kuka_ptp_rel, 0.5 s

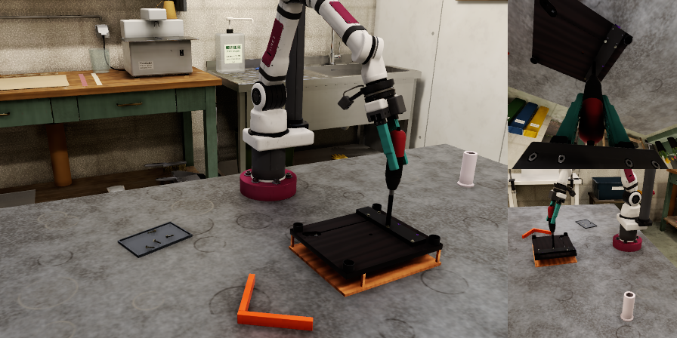R joints -10 16 107 0 42 -34, 442 100 217, 34 16 -92, -44 90 0, 34. Camera 1182 -538 537, -87 36 -34, 38 92 0

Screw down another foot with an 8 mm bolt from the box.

PTP_REL {A1 0.12, A2 0.24, A3 0.33, A4 0.39, A5 -0.63, A6 -0.18}
GRIP(0.0)
